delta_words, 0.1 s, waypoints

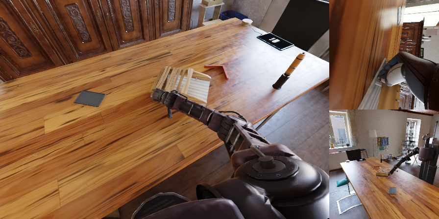R -19 604 536, 23 71 67, -95 2 31, 0, tips 13 32 103, 14 45 104, 5 37 56, -9 35 49, -18 34 45. Base. Head -24 53. Camera 621, 0 80 60, 100 0 0

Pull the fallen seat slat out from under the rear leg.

R left 1 near 1 tipaway 0t500503499i500497499m500500500r500500500l500500500 B500500500 E501500
